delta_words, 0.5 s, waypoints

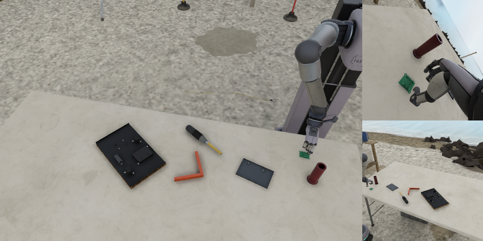R 571 1068 750, -1 100 0, -32 0 -95, 29, tips 13 11 91, 13 68 92, 5 37 63, -8 34 55. Base. Camera 1125, -1 76 65, 100 1 0

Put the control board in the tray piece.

R left 2 down 62 near 1 tipaway 0 open 1t500500500i500500499m500500500r500500500 B500500500
